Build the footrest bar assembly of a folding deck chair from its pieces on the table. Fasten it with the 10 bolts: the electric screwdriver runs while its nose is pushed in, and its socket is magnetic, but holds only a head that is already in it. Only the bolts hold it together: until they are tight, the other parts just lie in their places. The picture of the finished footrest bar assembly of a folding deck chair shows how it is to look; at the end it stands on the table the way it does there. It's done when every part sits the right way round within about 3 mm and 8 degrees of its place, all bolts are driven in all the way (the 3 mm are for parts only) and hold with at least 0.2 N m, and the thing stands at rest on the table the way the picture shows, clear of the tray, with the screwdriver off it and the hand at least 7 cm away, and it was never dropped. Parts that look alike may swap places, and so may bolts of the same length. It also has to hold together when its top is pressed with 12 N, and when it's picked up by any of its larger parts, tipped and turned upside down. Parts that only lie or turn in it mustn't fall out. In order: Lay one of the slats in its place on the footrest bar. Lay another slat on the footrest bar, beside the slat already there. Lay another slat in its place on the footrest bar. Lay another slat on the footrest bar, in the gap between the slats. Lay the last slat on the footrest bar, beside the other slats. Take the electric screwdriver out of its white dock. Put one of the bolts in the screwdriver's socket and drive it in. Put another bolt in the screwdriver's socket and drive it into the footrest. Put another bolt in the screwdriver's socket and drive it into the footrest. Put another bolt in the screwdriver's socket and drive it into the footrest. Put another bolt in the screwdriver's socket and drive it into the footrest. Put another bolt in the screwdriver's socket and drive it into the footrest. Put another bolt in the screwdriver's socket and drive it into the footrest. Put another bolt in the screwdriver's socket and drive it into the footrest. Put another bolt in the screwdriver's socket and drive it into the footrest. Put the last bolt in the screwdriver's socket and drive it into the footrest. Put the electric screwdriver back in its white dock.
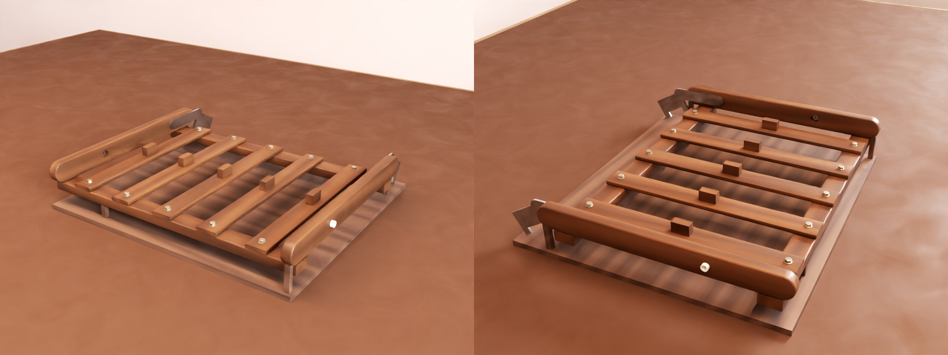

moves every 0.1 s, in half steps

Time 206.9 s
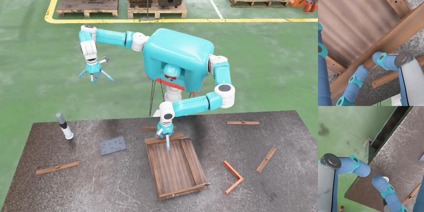C549 R418711478500600500488500401009t500489611i597500608m500511611r404500608e399677545 L518746406501600497403500477012t500512623i583500619m500487623r425500622e588681424

hold
hold
hold
hold
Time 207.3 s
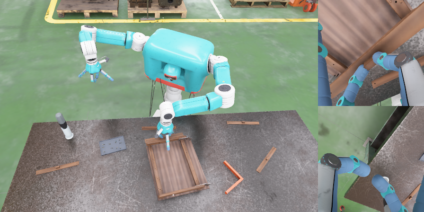C549 R418711478500600500488500401009t500489611i597500608m500511611r404500608e399677545 L518746406501600497403500477012t500512623i583500619m500487623r425500622e588681424

hold
hold
hold
R503496500
